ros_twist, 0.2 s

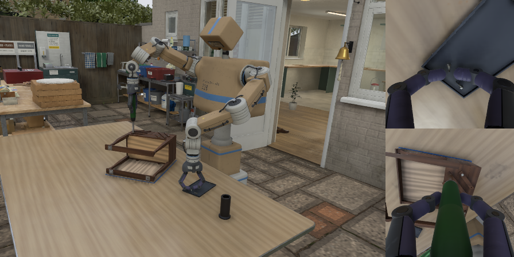R 479 -209 295, 1 -1 -100, -70 -71 0, 22, tips 0 -18 145, 0 21 146. L 408 270 8, -1 0 -100, -92 40 0, 10, tips 0 14 130, 0 -13 131. Base. Camera 1124 1257 654, -56 -78 -28, -82 57 4

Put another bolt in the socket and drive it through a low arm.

right_twist: {linear: {x: 0.000, y: 0.000, z: 0.000}, angular: {x: 0.00, y: 0.00, z: 0.00}}
right_gripper: {position: 0.008}
right_thumb: {thumb_x: 0.000, thumb_y: 0.000, thumb_z: 0.000}
right_index: {index_x: 0.000, index_y: 0.000, index_z: 0.000}
left_twist: {linear: {x: 0.000, y: -0.003, z: -0.025}, angular: {x: 0.00, y: 0.00, z: 0.00}}
left_gripper: {position: 0.011}
left_thumb: {thumb_x: 0.000, thumb_y: 0.000, thumb_z: 0.000}
left_index: {index_x: 0.000, index_y: 0.000, index_z: 0.000}
cmd_vel: {linear: {x: 0.000, y: 0.000}, angular: {z: 0.00}}
